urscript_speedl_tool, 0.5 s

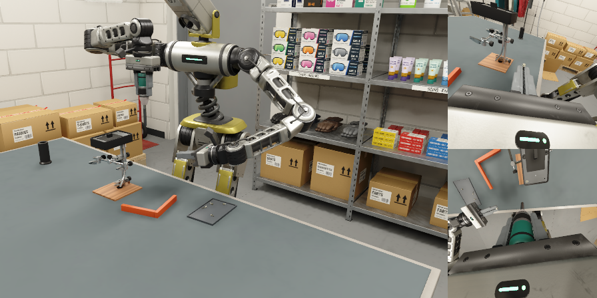R -268 251 1300, -1 100 -1, -88 0 48, 34. L -140 461 1254, -90 18 39, 40 1 92, 2. Base. Camera 595, 1 33 94, 100 -2 0

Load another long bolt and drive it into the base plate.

speedl(in_tool([0.030, 0.186, -0.061, 0.00, 0.00, 0.00]), a=5) # right
rq_move(255) # right
speedl(in_tool([0.000, 0.000, 0.000, 0.00, 0.00, 0.00]), a=5) # left
rq_move(254) # left
set_base([0.000, 0.000, 0.000])
